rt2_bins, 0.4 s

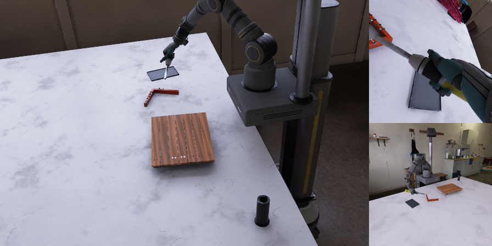R 379 -398 830, -5 12 -99, 96 -27 -9, 0, tips 57 80 65, 18 26 65, 4 24 53. Base. Camera 575 1418 1802, -10 -80 -59, -98 18 -6

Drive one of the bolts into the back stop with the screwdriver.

0 129 130 108 127 126 126 255 128 128 128 128 128 128 128 128 128 128 128 128
